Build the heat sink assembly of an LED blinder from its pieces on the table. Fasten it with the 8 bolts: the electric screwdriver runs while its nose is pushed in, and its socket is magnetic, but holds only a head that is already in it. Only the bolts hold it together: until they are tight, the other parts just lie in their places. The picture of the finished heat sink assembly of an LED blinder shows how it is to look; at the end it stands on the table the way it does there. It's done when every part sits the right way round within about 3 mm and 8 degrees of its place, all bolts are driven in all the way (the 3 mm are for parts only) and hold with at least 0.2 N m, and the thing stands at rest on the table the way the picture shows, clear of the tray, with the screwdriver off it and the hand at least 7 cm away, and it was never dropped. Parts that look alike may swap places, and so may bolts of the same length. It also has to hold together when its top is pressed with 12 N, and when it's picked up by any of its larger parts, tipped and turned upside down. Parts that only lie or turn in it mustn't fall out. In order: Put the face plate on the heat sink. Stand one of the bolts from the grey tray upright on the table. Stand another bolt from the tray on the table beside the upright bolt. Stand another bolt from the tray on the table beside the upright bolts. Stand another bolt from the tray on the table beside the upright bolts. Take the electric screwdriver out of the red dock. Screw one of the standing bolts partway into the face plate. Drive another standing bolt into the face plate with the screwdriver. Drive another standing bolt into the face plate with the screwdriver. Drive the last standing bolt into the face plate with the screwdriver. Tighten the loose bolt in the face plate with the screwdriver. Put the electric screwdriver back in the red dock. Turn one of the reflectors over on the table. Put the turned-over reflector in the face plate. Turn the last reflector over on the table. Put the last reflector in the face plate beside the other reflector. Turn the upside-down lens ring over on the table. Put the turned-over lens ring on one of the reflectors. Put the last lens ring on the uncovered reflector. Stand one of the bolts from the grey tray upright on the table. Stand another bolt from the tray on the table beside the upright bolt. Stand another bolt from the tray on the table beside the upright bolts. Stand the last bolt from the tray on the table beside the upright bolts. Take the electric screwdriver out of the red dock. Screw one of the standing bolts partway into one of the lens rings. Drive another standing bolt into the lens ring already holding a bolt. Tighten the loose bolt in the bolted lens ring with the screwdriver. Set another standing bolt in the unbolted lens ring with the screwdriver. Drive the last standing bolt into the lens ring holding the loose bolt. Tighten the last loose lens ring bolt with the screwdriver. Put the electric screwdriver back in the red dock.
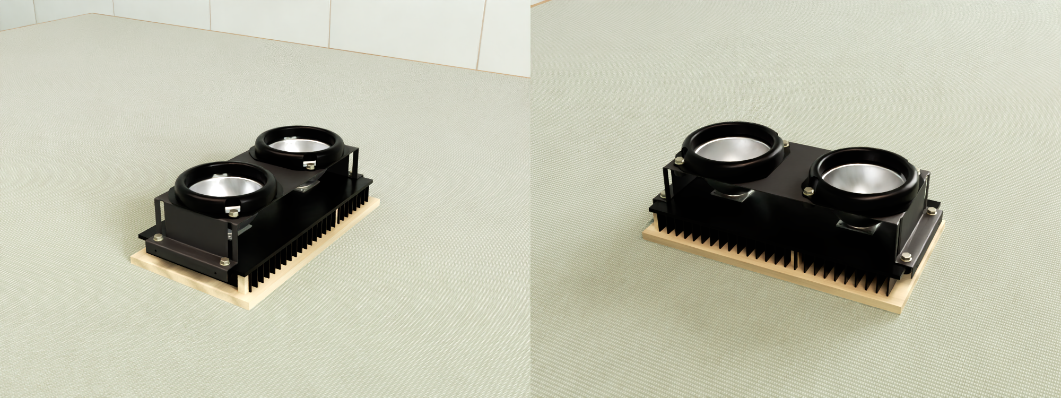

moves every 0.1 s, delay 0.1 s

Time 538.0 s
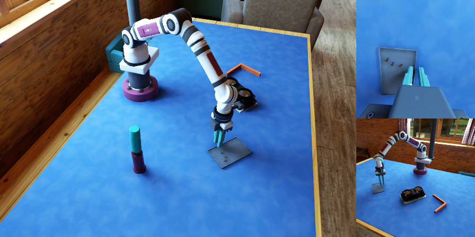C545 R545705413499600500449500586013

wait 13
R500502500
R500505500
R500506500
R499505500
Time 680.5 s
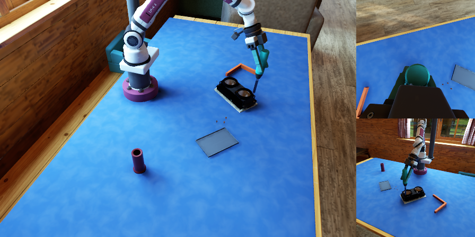C545 R593660475539586466436499423033

hold
hold
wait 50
R499500500
R499502500
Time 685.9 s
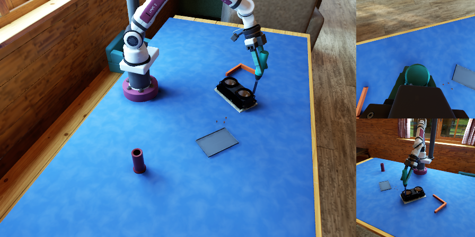C545 R592661475539586466436499423033

R500502500
R500502500
R500501500
R500501500
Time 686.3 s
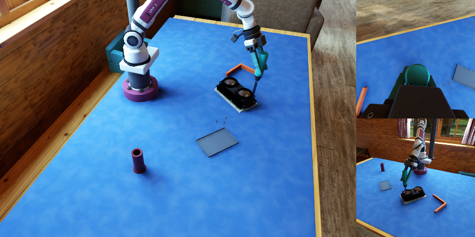C545 R592662475539586466436499423033

R500501500
R500501500
hold
hold
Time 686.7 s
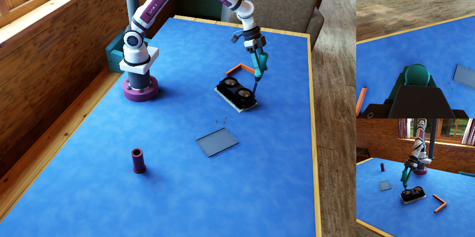C545 R592662475539586466436499423033

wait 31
R499500501
hold
R499500501
R499499501
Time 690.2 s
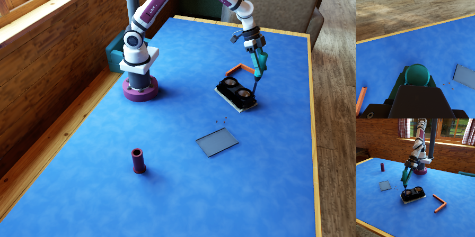C545 R592663475539586466436499423033

hold
R499499500
hold
R500499500
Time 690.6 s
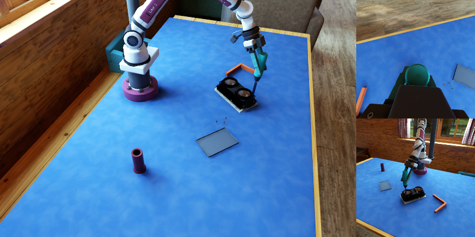C545 R592662475539585466436500423033

hold
hold
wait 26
R500500500
R501500499
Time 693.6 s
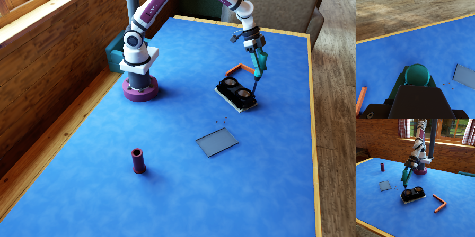C545 R592662475539586466436499423033

hold
hold
R500500500
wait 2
R499500500
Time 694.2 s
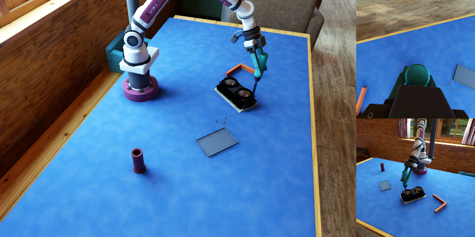C545 R592663475539586467436499423033

hold
hold
hold
R500500500
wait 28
R500501500
R501502500
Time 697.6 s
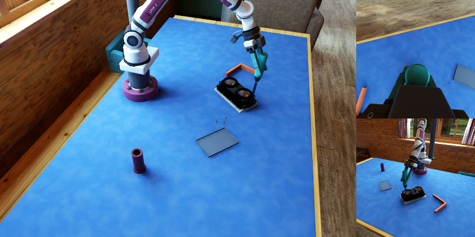C545 R592663475539586467436500423033

R501503500
R500504500
hold
hold
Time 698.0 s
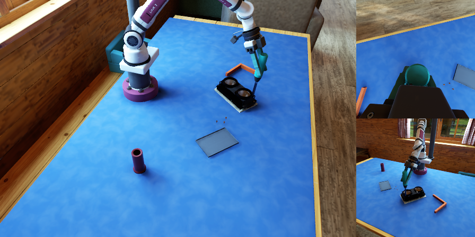C545 R592663475539586466436499423033

hold
R500503499
hold
hold
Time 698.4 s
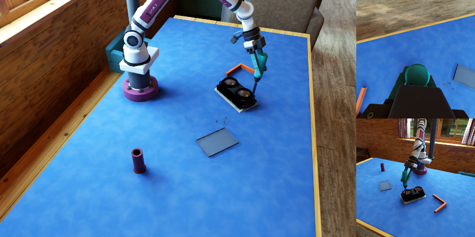C545 R592663475539586467436500423033

hold
R501503500
hold
hold
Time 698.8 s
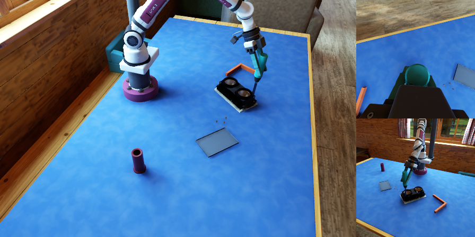C545 R592663475539586467436499423033

R500502499
hold
R500501499
R500500500
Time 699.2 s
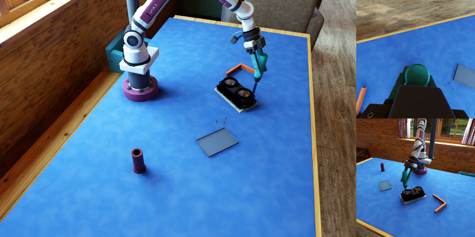C545 R592663475539586467436500423033

R500499500
hold
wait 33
R500501499
R501501498501500501500
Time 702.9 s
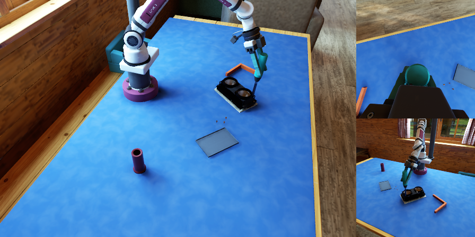C545 R592663475539586467436500423033

R502501497502500502500
R502502496503500503500
R503502496503500503500
R504502495504501503500
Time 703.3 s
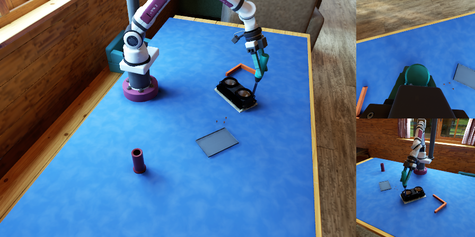C545 R593663474537588470436501423033

R504502494505500504500
R505502493505500504500
R505502494505500504500
R505502493505500504500
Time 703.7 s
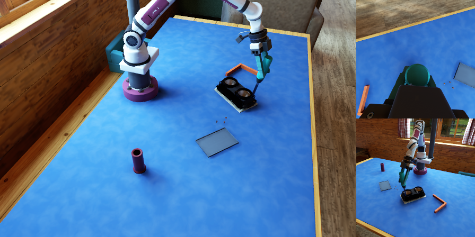C545 R595664471531592477435503424033

R505502493505500504500
R505502493506500504500
R505502493505500504500
R505502493505500503500
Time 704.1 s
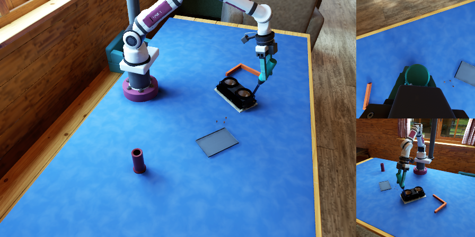C545 R597665469524596486435505424033

R505502493504500503500
R505502493504500502500
R505502494504500502500
R504502495503500501500
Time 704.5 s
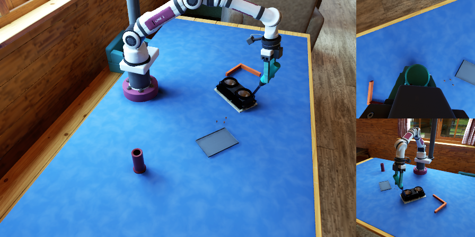C545 R598666466519598494435507424033

R503502497502500501500
R503501498
hold
R502500499
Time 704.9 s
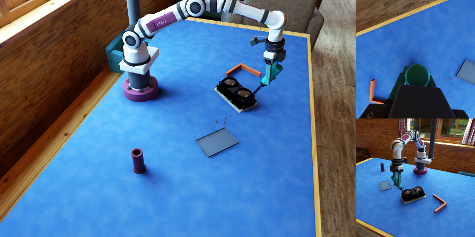C545 R599666465516599497435508425033

hold
hold
R502499498
R502498498
hold
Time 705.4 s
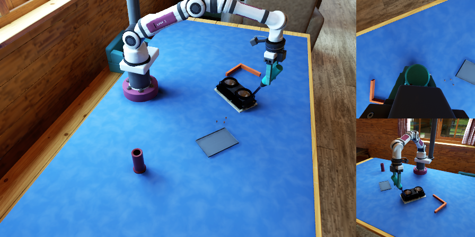C545 R600666465517599496435508425033

R501497500500500500500
hold
R501496499
R502496498
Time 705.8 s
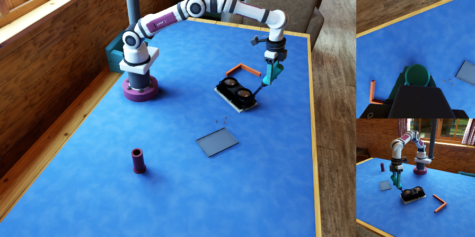C545 R600665465517599496435508425033

R504498497
R505499497
hold
R501499499
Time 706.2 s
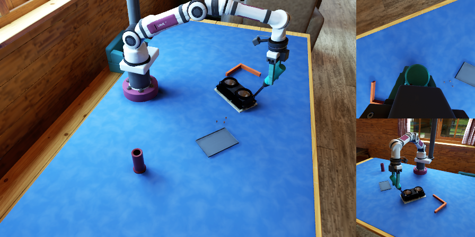C545 R601665463517599496435508425033

hold
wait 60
R501497499
R502492498
R501488496500501500500
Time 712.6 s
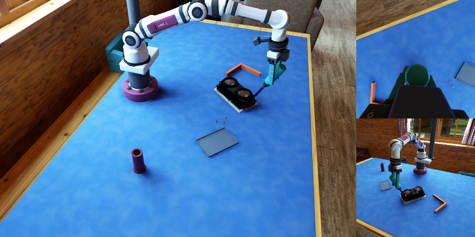C545 R602664463517599496435508425033

R496488495499502499500
R489488493497504498500
R479489493494507498500
R470490492492510498500
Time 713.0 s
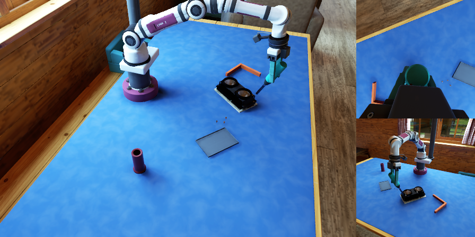C545 R599660461519598492432508427033

R461494490491512497500
R455498487490514497500
R452503485489515497500
R453508485489515497500
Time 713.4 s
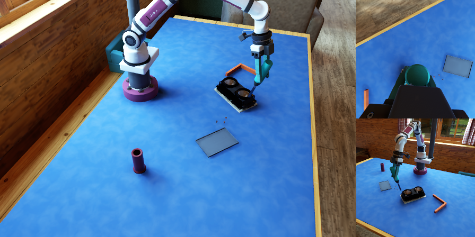C545 R583658456522594475420503440033

R455512486489514497500
R460515489490513497500
R467516492492511498500
R476515494494508499500
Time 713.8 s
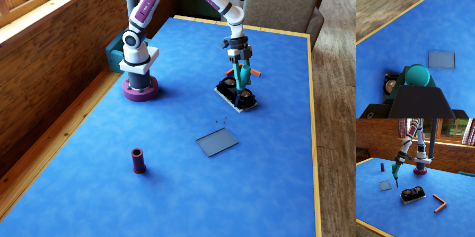C545 R565664450521588457410500456033

R485514496496505500500
R492513498
R496510499
R498505499
